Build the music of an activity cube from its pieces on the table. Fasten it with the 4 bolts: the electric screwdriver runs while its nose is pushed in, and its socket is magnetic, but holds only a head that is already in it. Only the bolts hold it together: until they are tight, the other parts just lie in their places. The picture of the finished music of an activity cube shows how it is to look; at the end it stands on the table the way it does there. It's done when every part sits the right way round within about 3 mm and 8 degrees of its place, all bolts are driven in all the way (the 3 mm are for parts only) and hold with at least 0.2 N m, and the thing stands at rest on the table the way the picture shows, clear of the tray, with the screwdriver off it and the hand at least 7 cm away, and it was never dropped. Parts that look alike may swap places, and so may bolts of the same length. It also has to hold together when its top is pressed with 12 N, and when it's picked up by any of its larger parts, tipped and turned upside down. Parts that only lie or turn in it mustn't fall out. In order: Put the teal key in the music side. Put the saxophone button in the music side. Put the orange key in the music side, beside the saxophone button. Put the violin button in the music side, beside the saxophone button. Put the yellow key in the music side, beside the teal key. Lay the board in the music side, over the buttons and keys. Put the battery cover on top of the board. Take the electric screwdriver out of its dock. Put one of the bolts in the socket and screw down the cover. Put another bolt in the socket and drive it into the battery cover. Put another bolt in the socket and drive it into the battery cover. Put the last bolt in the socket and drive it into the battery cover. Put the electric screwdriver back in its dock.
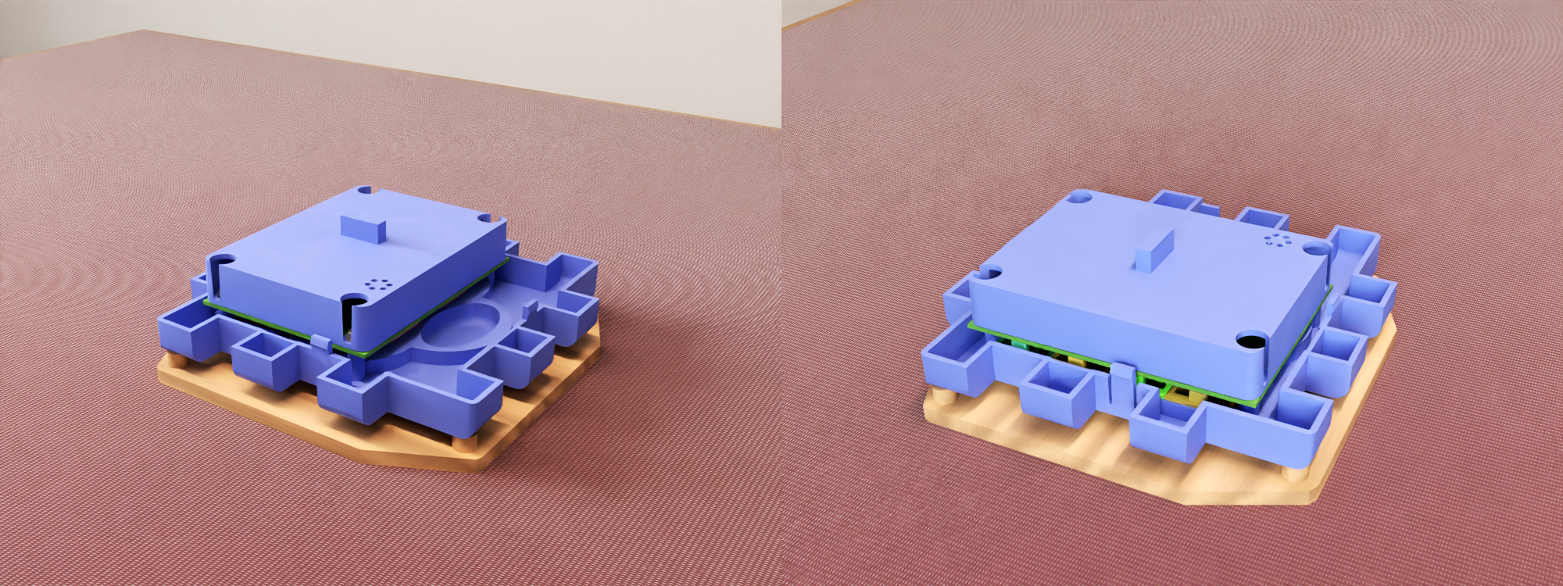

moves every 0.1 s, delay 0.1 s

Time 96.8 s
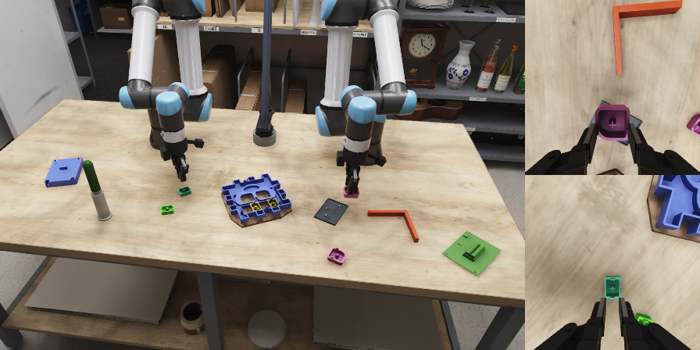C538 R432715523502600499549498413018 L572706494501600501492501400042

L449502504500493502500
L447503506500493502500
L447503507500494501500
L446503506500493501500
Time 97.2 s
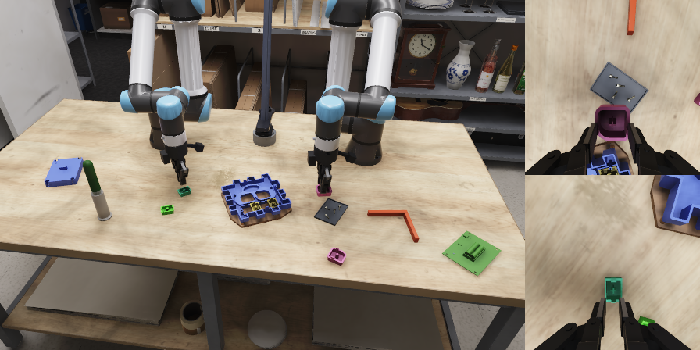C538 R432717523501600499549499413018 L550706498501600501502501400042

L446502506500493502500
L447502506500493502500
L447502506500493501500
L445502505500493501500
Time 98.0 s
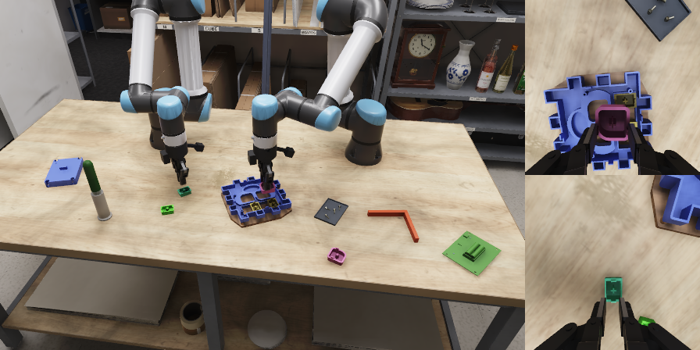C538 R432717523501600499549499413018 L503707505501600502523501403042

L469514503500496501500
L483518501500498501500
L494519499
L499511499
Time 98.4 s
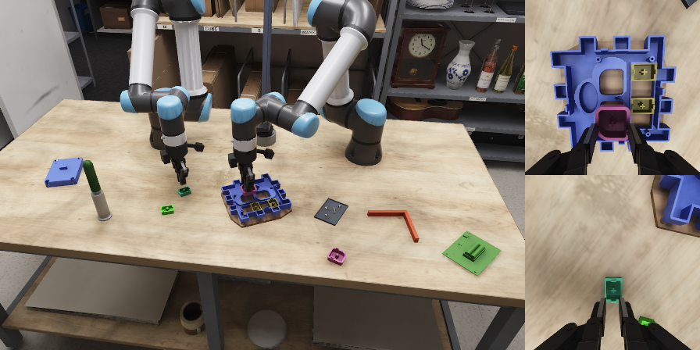C538 R432717523501600499549499413018 L489712507500600502529501404042

L500503500
L500500500499500500500
hold
hold
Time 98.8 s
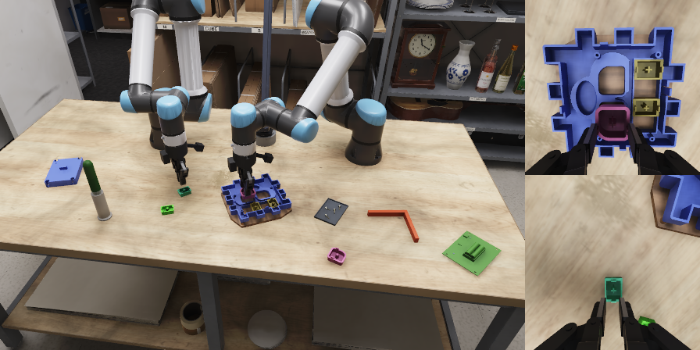C538 R432717523501600499549499413018 L489715506500600501529501404042

hold
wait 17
L500503500
L500505500
L499507501499500499500
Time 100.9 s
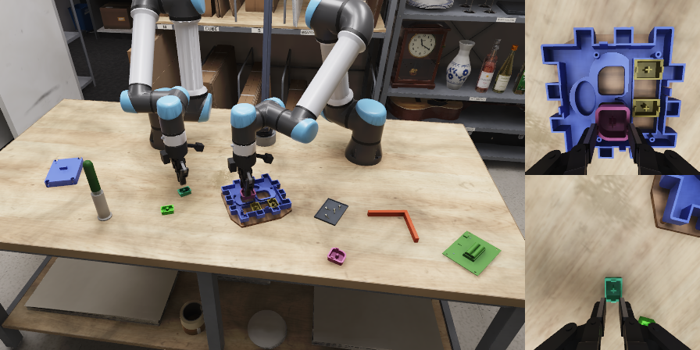C538 R432717523501600499549499413018 L489716506500600501529501404042

L499506501
L499506500
L500506500
L500506501
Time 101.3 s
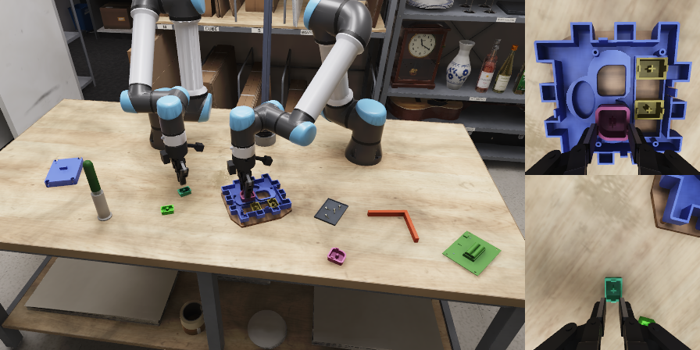C538 R432717523501600499549499413018 L489719507501600500529500404042

L500500500
hold
hold
hold
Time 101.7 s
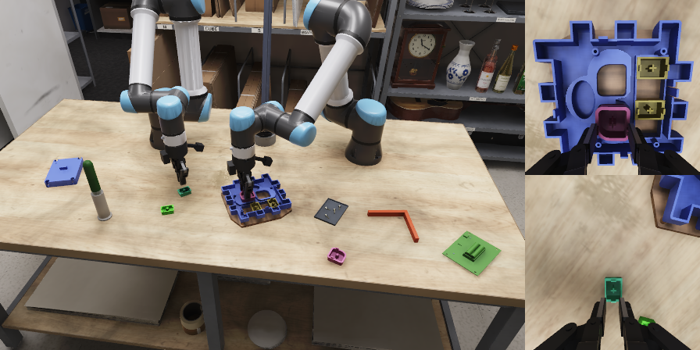C538 R432717523501600499549499413018 L489719507500600500529500404042

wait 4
L500496501
L500491501
L500491500
hold
hold
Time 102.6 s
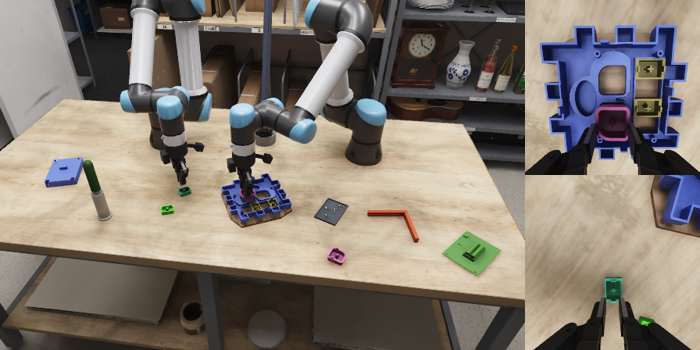C538 R432717523501600499549499413018 L489716507500600500529500404042

hold
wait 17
L499503500501499501500
L498505500
L499506499501500501500
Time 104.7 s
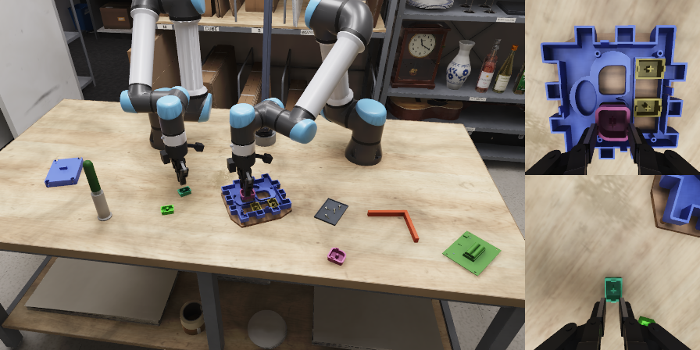C538 R432717523501600499549499413018 L489716507500600501530501404042

L499505499
L500505500
L500505501
L500500500
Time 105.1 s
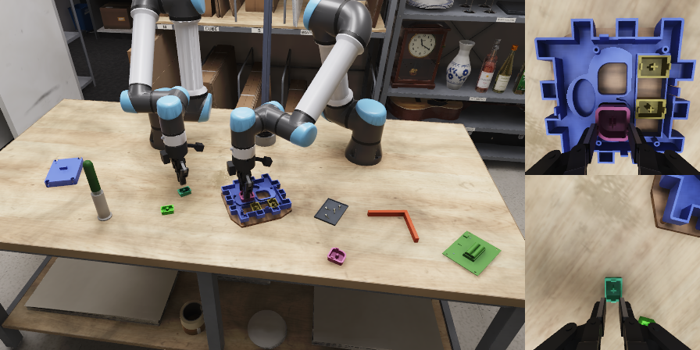C538 R432717523501600499549499413018 L488719506499600501530502405042

hold
hold
hold
hold
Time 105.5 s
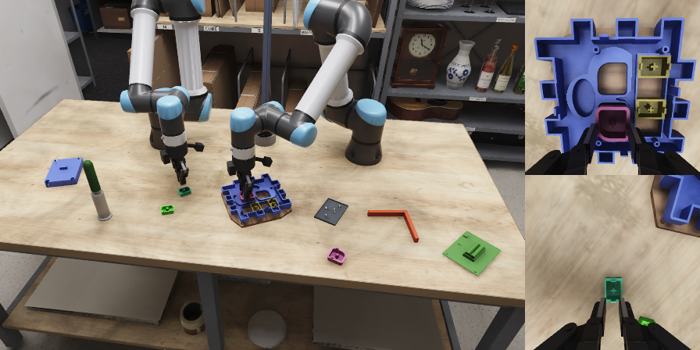C538 R432717523501600499549499413018 L488719506499600502530502404042

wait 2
L500499501
L500495501
L500490500
L500491499
hold
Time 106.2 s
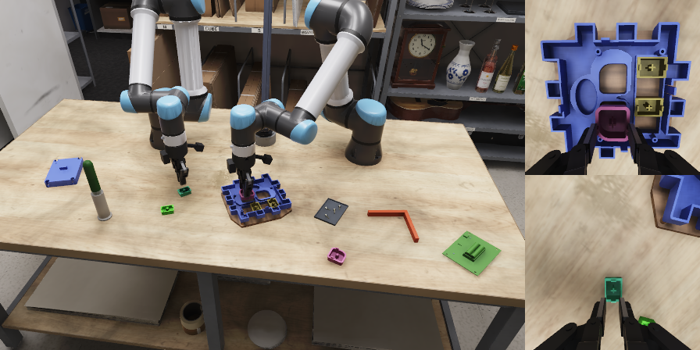C538 R432717523501600499549499413018 L488716507499600501530502404042

hold
hold
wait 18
L500502500500500499500
L501503499
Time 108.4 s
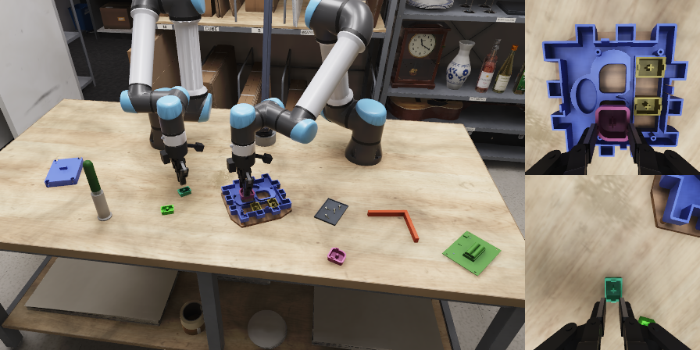C538 R432717523501600499549499413018 L488716506499600501530502404042

L501504500501500498500
L500504500
L500504501500500498500
L501504501
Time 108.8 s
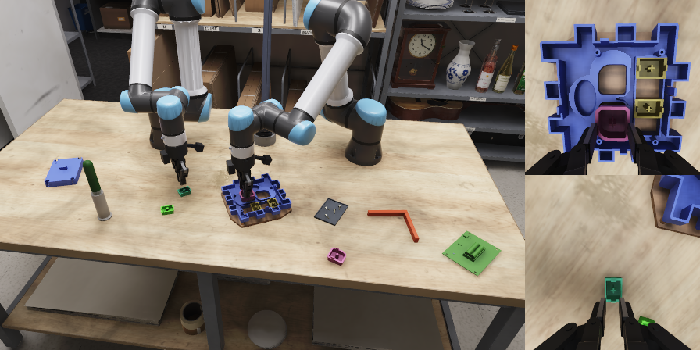C538 R432717523501600499549499413018 L488717506502600502530502405042

L500505500
L500506500
L500505500
L500505499
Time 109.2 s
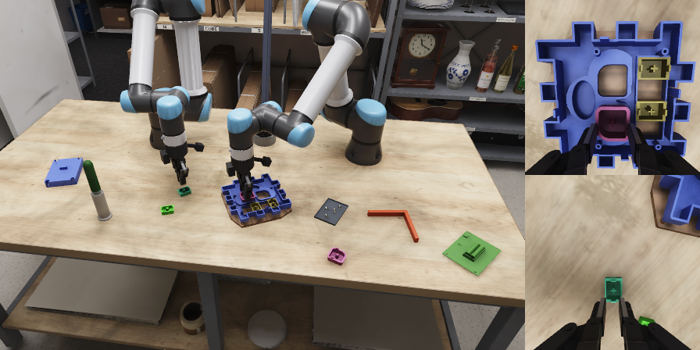C538 R432717523501600499549499413018 L488720507503600502530501404042

L500505499
L500506499
L500506500500500500500
L500505500
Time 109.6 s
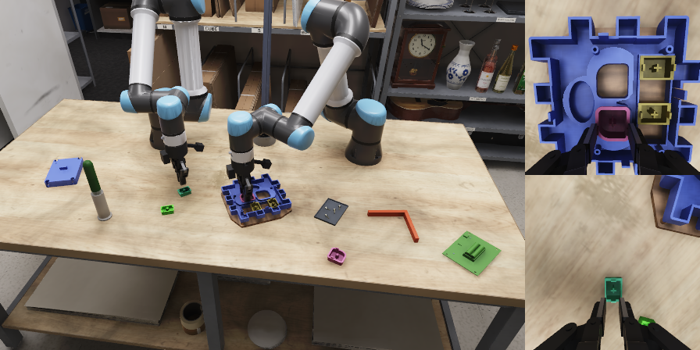C538 R432717523501600499549499413018 L488722507503600502530501404042

hold
L500500500
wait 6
L500500500500500500514
L500500500500500500505
hold
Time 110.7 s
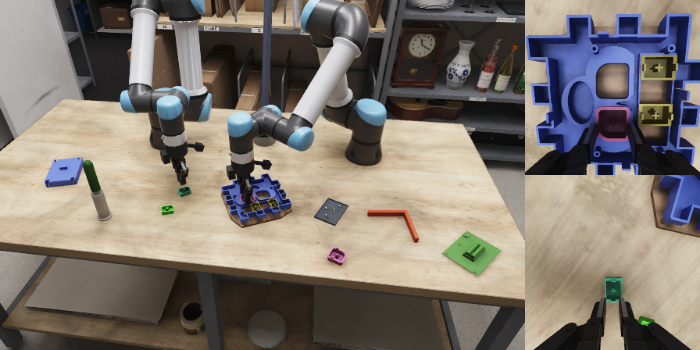C538 R432717523501600499549499413018 L488722507503600502530502404053

hold
L500498500
L500493500
L500486500
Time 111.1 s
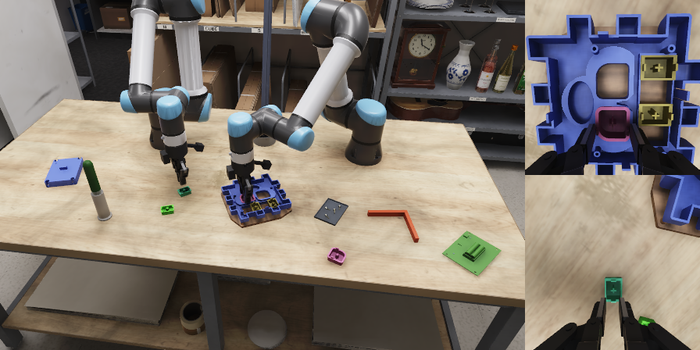C538 R432717523501600499549499413018 L489722507503600502530502404047

L500480499
L500478499
L500480500
L500485500
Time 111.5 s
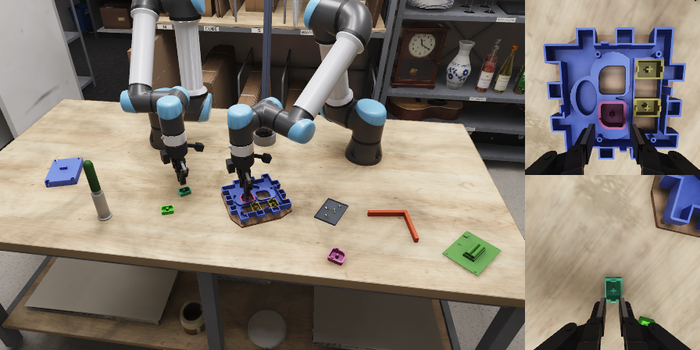C538 R432717523501600499549499413018 L489715506502600502530501404047

hold
hold
hold
hold
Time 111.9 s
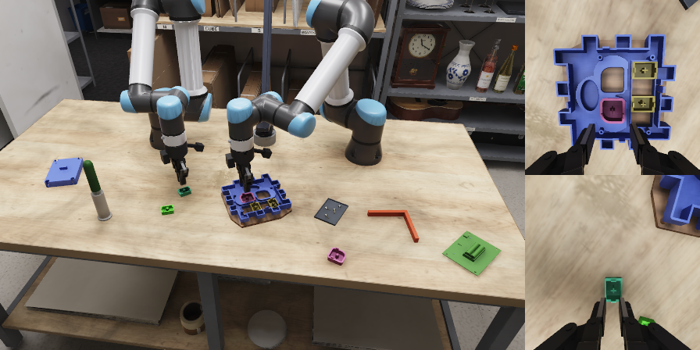C538 R432717523501600499549499413018 L489711506503600502530501404047

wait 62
R500498500 L502499499500501500507
R501489499500501500500 L508499493500503500500
R501481499500504500500 L517499486500506500500
R501480500500514500500 L527499478500509500500
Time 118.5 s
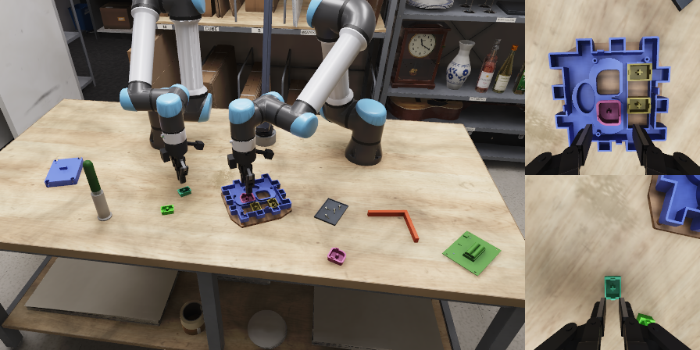C538 R432714523501600499547499412018 L491711504503600502526502404054

R500483500500524500500 L535497471500512501500
R500490500501529500500 L538497467500513501500
R500497500501532500500 L538497465500514500500
R500500500500533500500 L538499465500514500500
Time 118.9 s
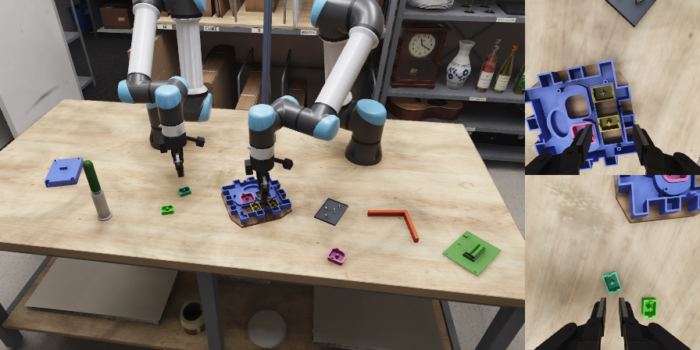C538 R432708523501600499513499401018 L505709491501600502509502400054

R500499500500533500500 L538499466500514500500
R500499500500532500500 L539498466499514500500
R500500500500532500500 L539496466499514500500
R500500500500533500500 L540495465500515499500
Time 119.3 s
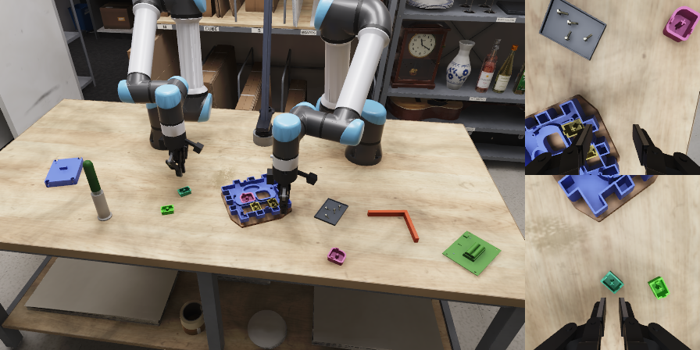C538 R432708523501600499464499407018 L522709476500600502487502401054

R500500500501533500500 L538496465500515499500
R500499500501533500500 L539496464499514500500
R500499500500532500500 L538496465499514500500
R500499500500533500500 L539498465500514500500
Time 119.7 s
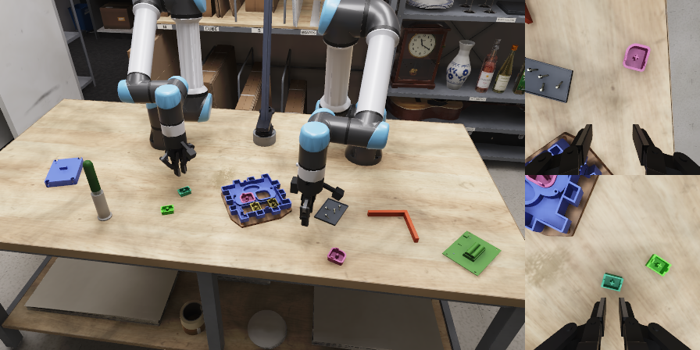C538 R432708523501600499424500435018 L538707460500600501466501406054

R500500500500533500500 L537502468500513500500
R500499499500532500500 L532511472499511500500
R500499500500532500500 L524520478499509500500
R501499500500533500500 L514524487500505499500
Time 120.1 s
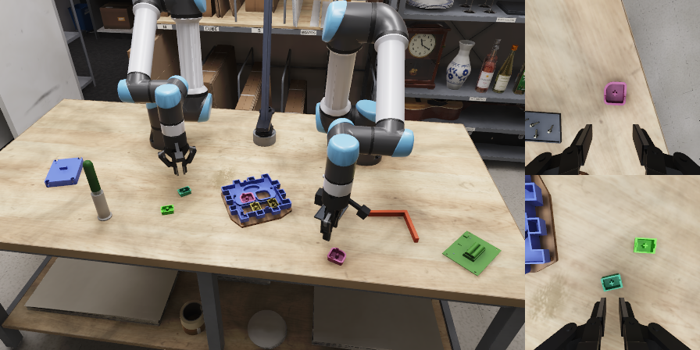C538 R432707523501600499402501479018 L553710446499600501449501414054

R501500500500532500500 L505519495499502499500
R500499500500532500500 L501511499
R500499500500532500500
R500499500500533500500
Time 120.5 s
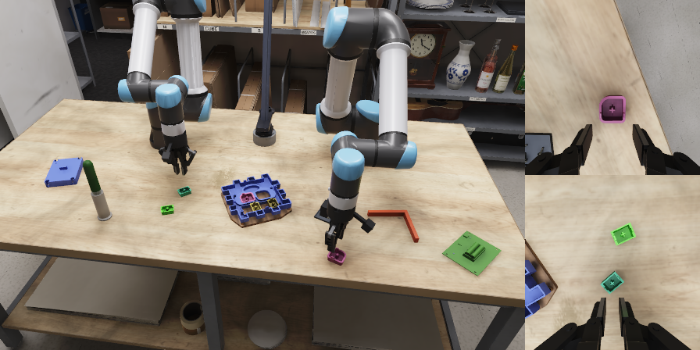C538 R433707523501600499404501528018 L555716444500600501446501416054

R500499500500533500500
R501499500500532500500
R501502499500531500500
R500511499500528500500
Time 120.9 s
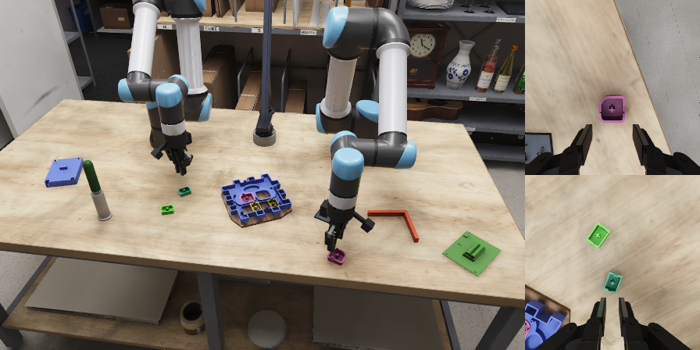C538 R433707523500600499429501570018 L555716444500600501446501416054

R500520499500523500500
R500523500500513500500
R500520501500505500500
R500511501
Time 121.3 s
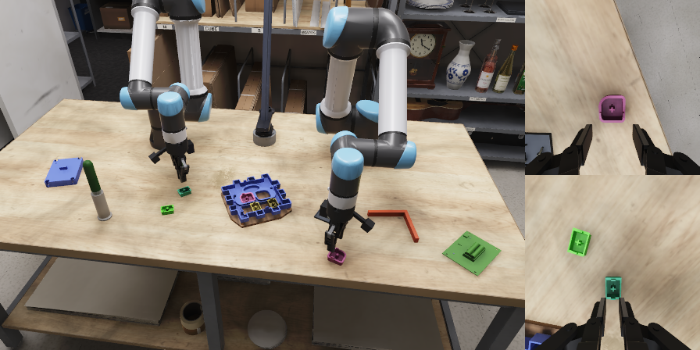C538 R433715523500600500451500587018 L555716444500600501446501416054

hold
hold
hold
hold
hold
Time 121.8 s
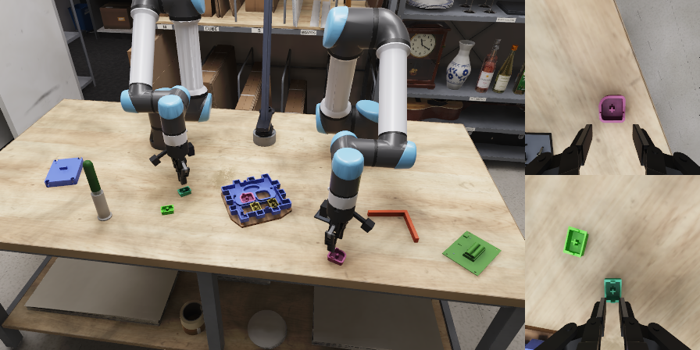C538 R433716523500600499451501587018 L555716444500600501446501416054

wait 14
R501501500
R504507502
R506512504
R506515504
R504514503
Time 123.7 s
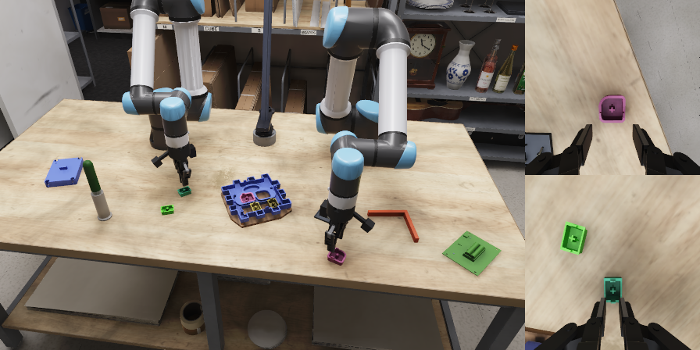C538 R434719524500600499451500587018 L555716444500600501446501416054

R502512502
R500510502
R500506501
hold
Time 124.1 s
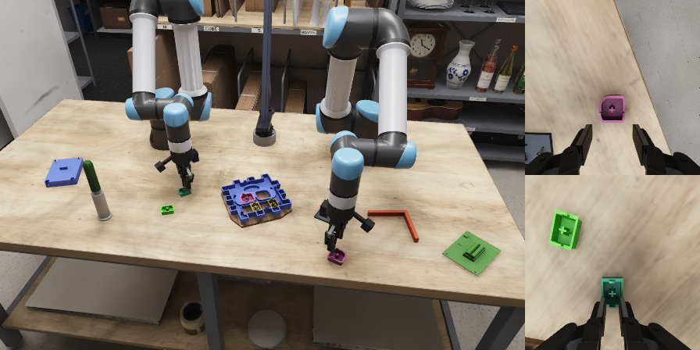C538 R435724525500600500451500587018 L555716444500600501446501416054

hold
hold
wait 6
R500500500500500500483
hold
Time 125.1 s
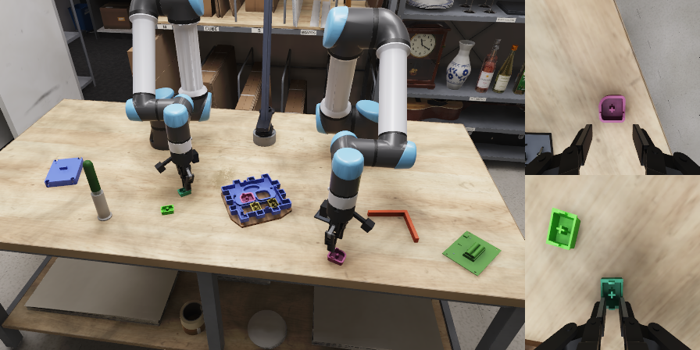C538 R435725525500600499451501587018 L555716444500600501446501416054

hold
hold
R500499500
R500492499
R499485499
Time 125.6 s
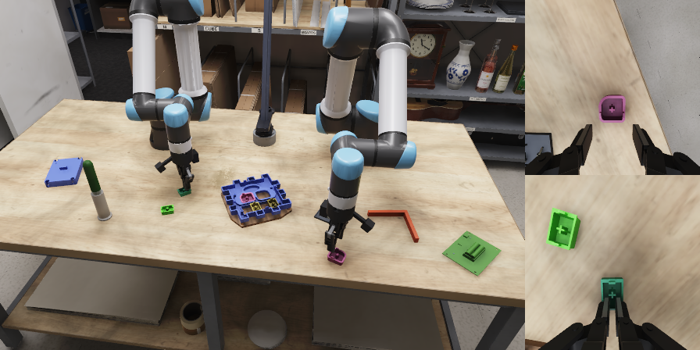C538 R435725525500600499451501587007 L555716444500600501446501416054

R500481499
R500482499
R500489500
R500497500
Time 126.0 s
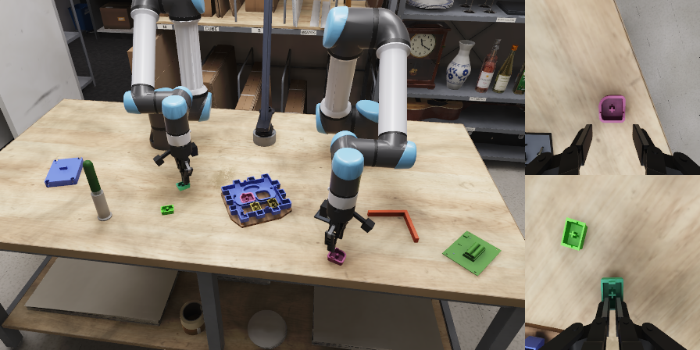C538 R435717524500600499451501587007 L555716444500600501446501416054

hold
hold
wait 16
R500498500
R500490500500499500500
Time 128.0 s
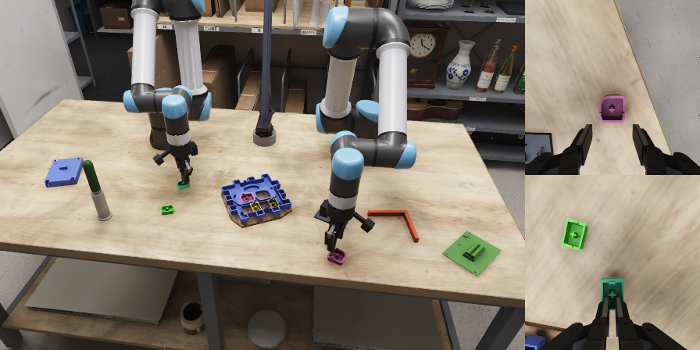C538 R435717525500600499451501587007 L555716444500600501446501416054

R501480499500497500500
R512475494501491500500
R525474488501482500500
R537483482501474500500
